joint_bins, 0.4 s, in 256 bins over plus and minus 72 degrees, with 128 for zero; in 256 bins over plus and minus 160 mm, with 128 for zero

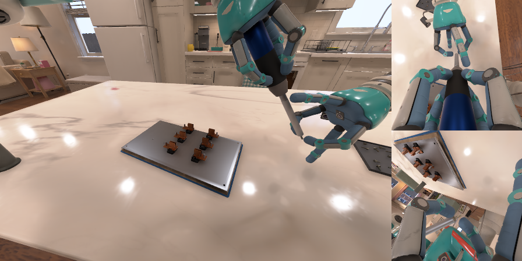R joints 26 47 -24 103 105 -80 -157, 390 -181 108, -17 80 -57, -98 -21 0, 13, tips 0 -13 110, 94 0 110, 0 14 111, -94 0 110. L joints 79 24 -59 92 -85 67 -60, 407 -99 223, -13 -60 -79, -71 -50 50, 23, tips 0 19 122, 18 0 122, 0 -18 121, -19 0 121. Torso joints 414. Base. Camera 166 7 264, 83 7 -56, 8 -100 0

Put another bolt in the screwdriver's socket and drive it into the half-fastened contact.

127 131 131 128 131 126 127 24 128 128 128 128 128 128 128 126 127 128 128 127 128 128 128 128 129 128 128 16 128 128 128 128 128 128 128 128 127 128 128 128 128 128 128 128
